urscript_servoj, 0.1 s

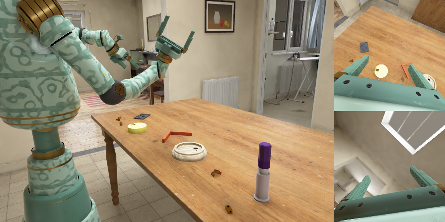R joints 34 5 -29 80 24 94 -26, 522 -229 559, 23 -48 85, -55 65 52, 110. L joints 86 42 -95 130 74 -116 139, 464 176 383, 69 15 -71, 21 -98 0, 110. Torso joints 468. Base. Camera -36 -1077 486, 48 84 -26, 86 -51 -4
servoj([0.5851, 0.0865, -0.5009, 1.3903, 0.4141, 1.6420, -0.4572]) # right
rq_move(0) # right
servoj([1.4924, 0.7366, -1.6601, 2.2690, 1.2962, -2.0256, 2.4269]) # left
rq_move(0) # left
set_torso([0.468])
set_base([0.000, 0.000, 0.0000])

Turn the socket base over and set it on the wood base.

servoj([0.6550, 0.2746, -0.6700, 1.4680, 0.0959, 1.4918, -0.4374]) # right
servoj([1.4928, 0.7354, -1.6606, 2.2691, 1.2980, -2.0278, 2.4287]) # left
set_base([0.000, 0.000, 0.0006])
